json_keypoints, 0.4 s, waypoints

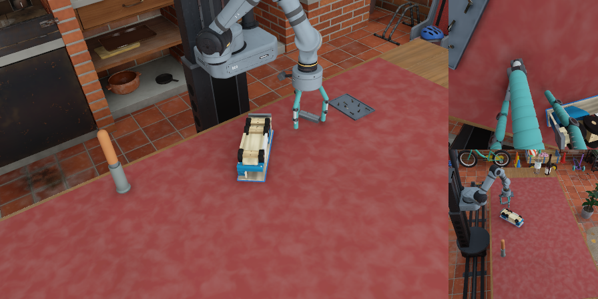R 440 95 18, 2 -5 -100, 99 -15 3, 107. Base. Camera 1436 -639 906, -72 29 -63, 46 88 -13
{"arm": {"points": [438.0, 101.3, 138.2, 377.2, 104.5, 16.7, 503.1, 85.0, 20.0]}, "base": [0.0, 0.0, 0.000]}

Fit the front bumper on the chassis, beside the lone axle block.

{"arm": {"points": [437.8, 101.2, 133.1, 377.1, 104.6, 11.6, 503.0, 85.0, 15.0]}}
